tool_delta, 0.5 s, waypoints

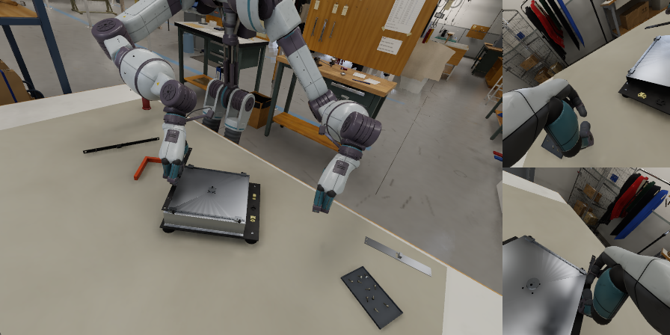R -162 518 574, 0 100 -3, -6 -3 -100, 4, tips 25 41 133, 27 74 135, 9 56 79. L 282 497 501, 0 100 0, 44 0 90, 4, tips 24 -41 133, 27 -76 136, 9 -55 93. Base. Camera 652, 9 60 79, 99 -15 0

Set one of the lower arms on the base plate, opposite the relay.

R508501516500500503496t501510496i502490495m500500500 L501500500500500500499t500500500i500500500m500500500 B500500500
